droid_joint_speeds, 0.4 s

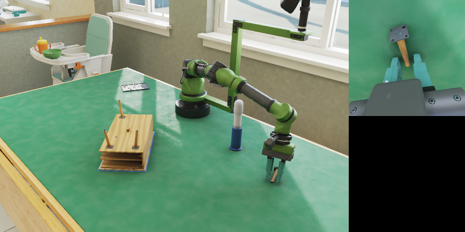R joints -60 73 47 45 -86 84 -128, 192 598 18, 24 10 -97, -35 94 1, 26. Camera 1105 1139 717, -59 -68 -42, -76 66 0

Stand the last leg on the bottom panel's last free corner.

[0.00, 0.01, 0.00, -0.01, 0.00, 0.00, -0.01, 1.00]
